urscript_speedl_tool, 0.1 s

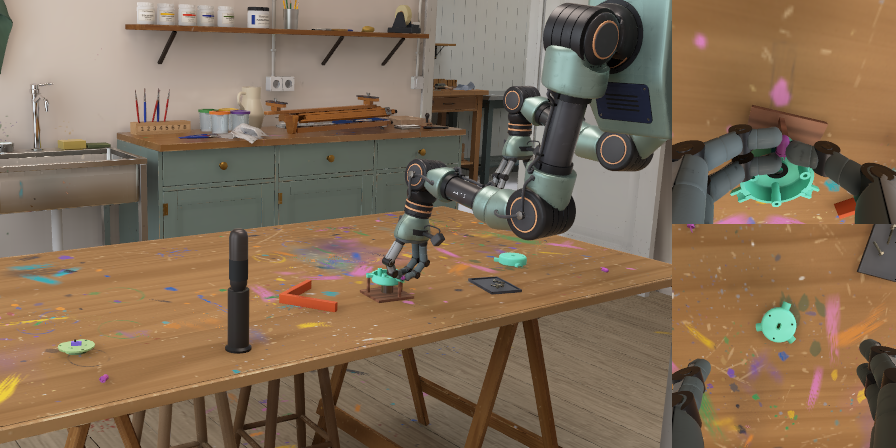R 465 369 2147, 0 100 0, -82 0 -58, 126, tips 0 -75 146, 12 74 147, -12 74 147. L 154 507 1807, -19 98 4, -75 -12 -66, 2, tips 0 10 129, 12 -10 130, -12 -9 130. Base. Camera 553, 1 21 98, 100 -3 0

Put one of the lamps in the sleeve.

speedl(in_tool([0.000, 0.000, 0.000, 0.00, 0.00, 0.00]), a=5) # right
rq_move(0) # right
set_thumb([0.000, 0.000, 0.000]) # right
set_index([0.000, 0.000, 0.000]) # right
set_middle([0.000, 0.000, 0.000]) # right
speedl(in_tool([-0.007, 0.006, -0.005, 0.00, 0.00, 0.00]), a=5) # left
rq_move(244) # left
set_thumb([0.000, 0.011, 0.000]) # left
set_index([0.000, -0.010, 0.000]) # left
set_middle([0.000, -0.010, 0.000]) # left
set_base([0.000, 0.000, 0.00])
